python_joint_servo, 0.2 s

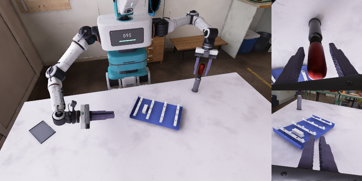R joints 48 46 -57 66 -39 79 -98, 494 -151 142, -9 96 -26, 100 9 0, 12. L joints 91 120 -90 127 -84 77 157, 273 471 165, 23 -13 -97, 49 87 0, 60. Torso joints 350. Base. Camera 1037 -87 801, -73 10 -68, 17 98 -4
right.servo_j([0.845, 0.806, -0.995, 1.156, -0.676, 1.374, -1.706])
right.gripper.move(0.012)
left.servo_j([1.584, 2.089, -1.579, 2.209, -1.469, 1.336, 2.737])
left.gripper.move(0.060)
torso.move(0.350)
base.move(0.000, 0.000, 0.000)

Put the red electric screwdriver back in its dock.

left.servo_j([1.583, 2.087, -1.577, 2.209, -1.470, 1.337, 2.739])
left.gripper.move(0.075)
